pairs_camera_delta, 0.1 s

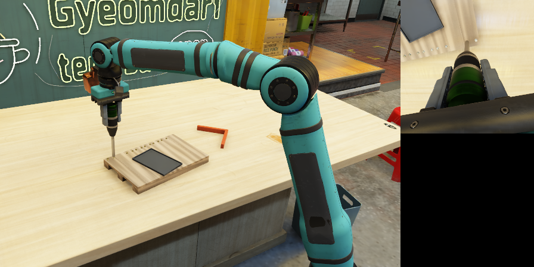R -291 -45 1206, -7 88 48, -72 28 -63, 38. Base. Camera 725, 7 -88 -47

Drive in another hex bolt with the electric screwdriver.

position x=+0 y=+6 z=+4 rotation rx=-0.1 ry=+0.1 rz=-0.2 grip=-16 | base forward=+0 left=+0 turn_left=+0.0
